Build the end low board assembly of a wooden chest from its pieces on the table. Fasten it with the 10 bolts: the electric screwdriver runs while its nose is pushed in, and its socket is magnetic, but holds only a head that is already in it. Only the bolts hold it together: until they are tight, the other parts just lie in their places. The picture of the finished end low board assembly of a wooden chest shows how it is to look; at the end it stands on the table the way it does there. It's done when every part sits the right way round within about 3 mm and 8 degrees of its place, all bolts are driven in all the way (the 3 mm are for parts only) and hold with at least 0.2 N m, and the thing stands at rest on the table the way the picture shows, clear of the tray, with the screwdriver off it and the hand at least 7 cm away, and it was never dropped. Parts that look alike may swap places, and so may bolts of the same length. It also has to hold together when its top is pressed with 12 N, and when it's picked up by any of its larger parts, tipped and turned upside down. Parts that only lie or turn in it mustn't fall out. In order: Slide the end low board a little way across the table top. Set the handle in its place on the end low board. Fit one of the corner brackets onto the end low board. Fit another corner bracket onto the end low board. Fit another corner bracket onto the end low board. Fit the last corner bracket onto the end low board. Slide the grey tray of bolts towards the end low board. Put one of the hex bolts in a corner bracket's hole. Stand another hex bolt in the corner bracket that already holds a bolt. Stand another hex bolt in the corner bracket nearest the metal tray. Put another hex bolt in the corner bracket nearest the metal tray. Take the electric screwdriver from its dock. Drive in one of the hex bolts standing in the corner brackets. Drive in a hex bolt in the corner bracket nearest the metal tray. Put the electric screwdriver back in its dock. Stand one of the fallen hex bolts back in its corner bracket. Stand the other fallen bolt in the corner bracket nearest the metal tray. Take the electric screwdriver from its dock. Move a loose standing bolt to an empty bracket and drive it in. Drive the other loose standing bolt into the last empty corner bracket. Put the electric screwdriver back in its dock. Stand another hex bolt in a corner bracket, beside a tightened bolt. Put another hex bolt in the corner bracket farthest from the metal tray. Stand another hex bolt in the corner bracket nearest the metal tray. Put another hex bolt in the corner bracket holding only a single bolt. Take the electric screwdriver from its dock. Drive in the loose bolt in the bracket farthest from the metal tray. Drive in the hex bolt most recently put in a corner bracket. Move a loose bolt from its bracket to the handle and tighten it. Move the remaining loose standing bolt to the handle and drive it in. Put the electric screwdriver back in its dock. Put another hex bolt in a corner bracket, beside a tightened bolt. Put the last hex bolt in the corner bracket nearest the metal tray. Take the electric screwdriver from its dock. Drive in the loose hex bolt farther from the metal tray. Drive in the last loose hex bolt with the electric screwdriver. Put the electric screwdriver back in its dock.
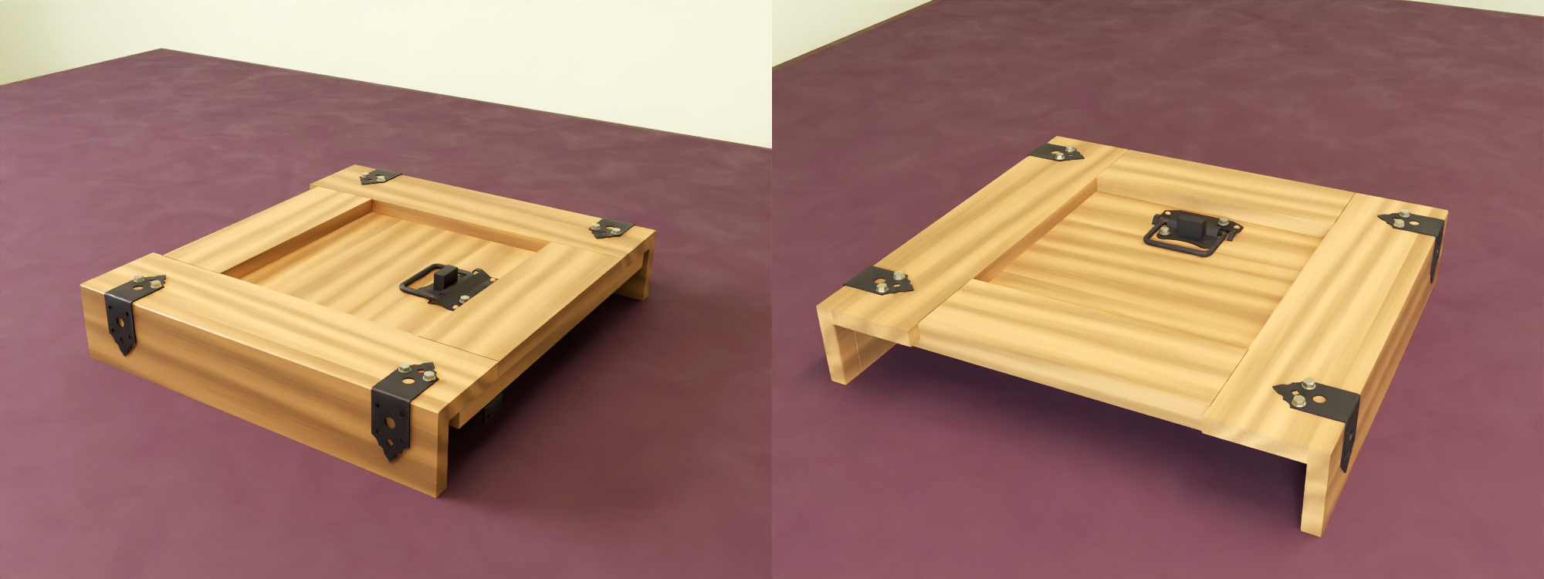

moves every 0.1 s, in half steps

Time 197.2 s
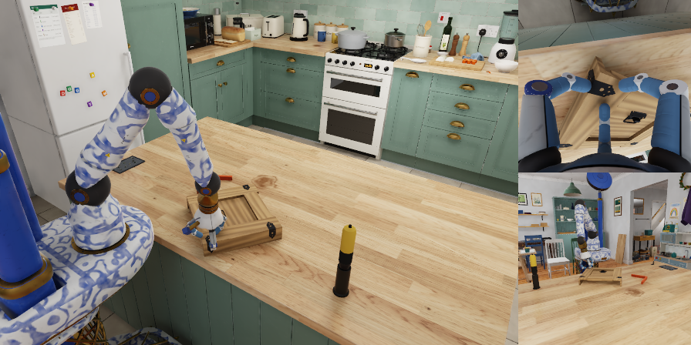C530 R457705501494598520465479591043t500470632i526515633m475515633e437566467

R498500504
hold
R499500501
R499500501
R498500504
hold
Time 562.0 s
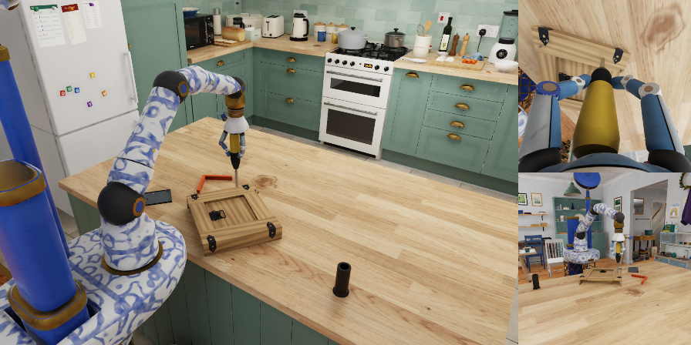C530 R481664573500600497599500512029t500470646i518508645m483507645e438577505

R403494456499482501500
R398494458499482501500
R398496458499482501500
R407498458499482501500
R418498461499484501500
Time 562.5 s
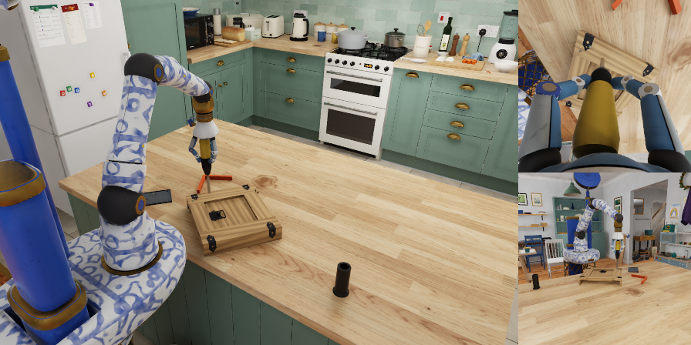C530 R457664563501600497596500527029t500470646i517508645m482507645e426563493

R433498469499486501500
R451498480499490501500i474478479m525475477
R474498489
hold
hold
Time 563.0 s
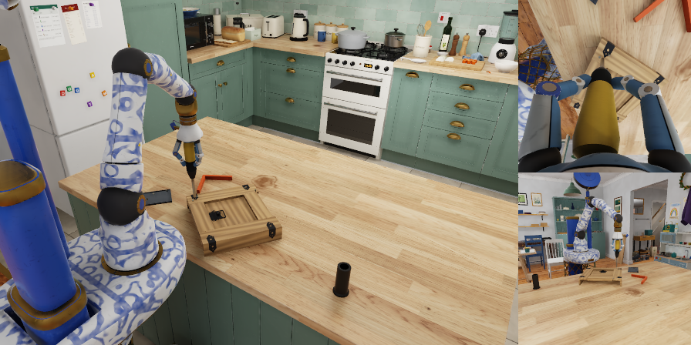C530 R443665558501600497594500535029t500470646i517508645m482507645e422560488

Ri475478479
hold
hold
hold
hold
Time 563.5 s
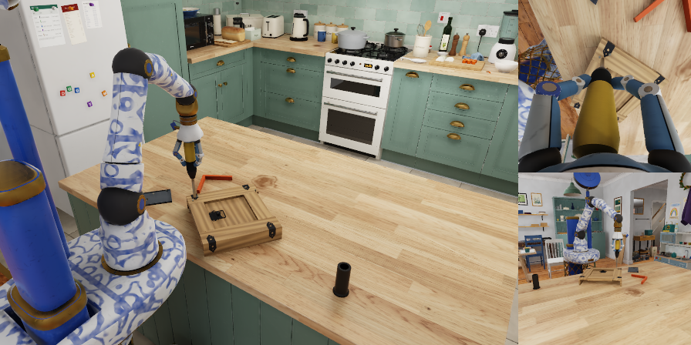C530 R444665558501600497594500535029t500470646i517508645m482507645e422560488

Rm525476477
hold
Ri475477479
hold
hold
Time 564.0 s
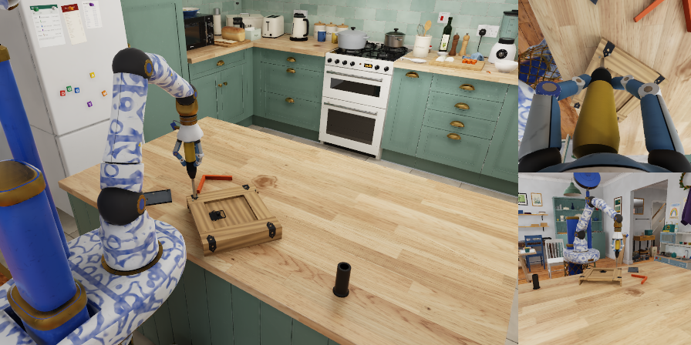C530 R444665558501600497594500535029t500470646i517508645m483507645e422560489

hold
hold
hold
hold
hold
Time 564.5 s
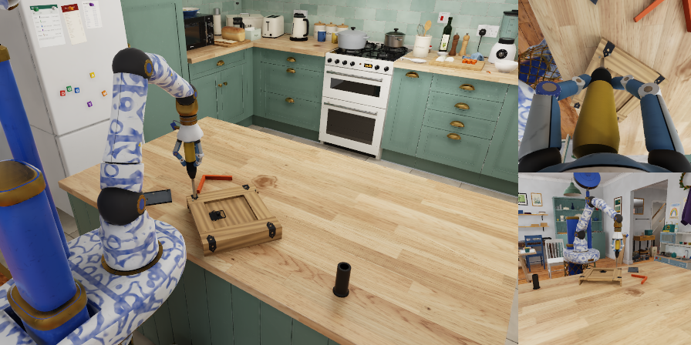C530 R444665558501600497594500535029t500470646i517508645m483507645e422560489

Rm526476477
hold
hold
hold
hold
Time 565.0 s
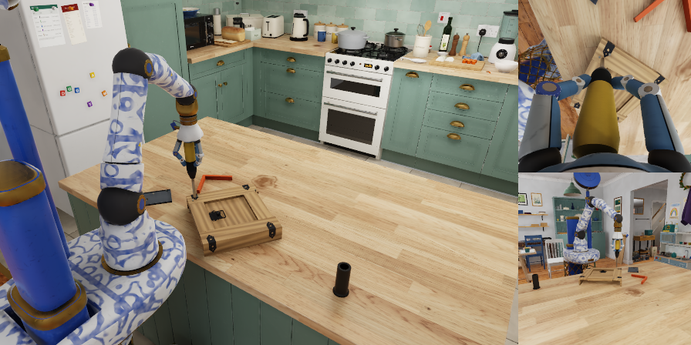C530 R444665558501600497594500535029t500470646i517508645m483507645e422560489

hold
hold
Rm526477477
Ri476477479
hold
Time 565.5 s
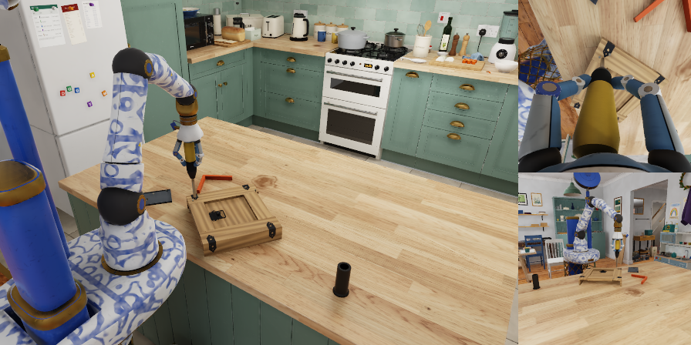C530 R444665558501600497594500535029t500470646i518508645m483507645e422560489

hold
Ri475477479
hold
hold
hold
hold
hold
hold
hold
hold
hold
hold
hold
hold
hold
hold
Ri476476479
Rm525477478
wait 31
R504496502
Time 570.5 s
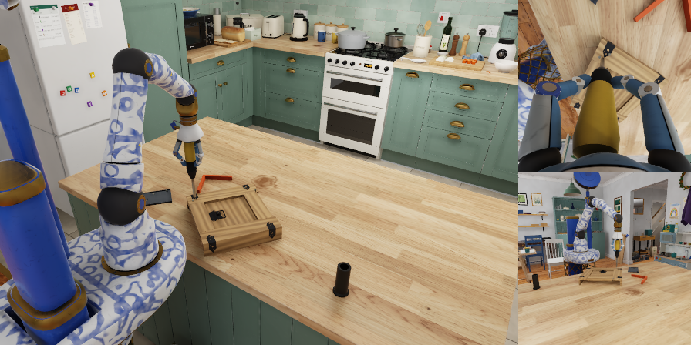C530 R444665558501600497594500535030t500470646i518508645m483507645e422560489

R520492506503500503500
R529490511504500504500
R522492507
R507496502
hold
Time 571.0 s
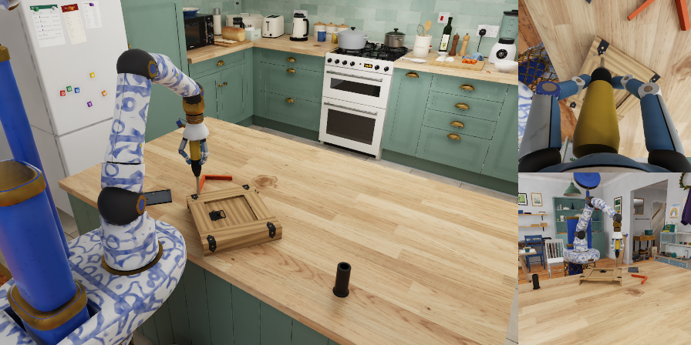C530 R448664559499600498594502535030t500470646i518508645m483507645e424560489

hold
hold
hold
hold
hold
Rt500536480
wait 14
R505498506498500504500
R511500515495500510500
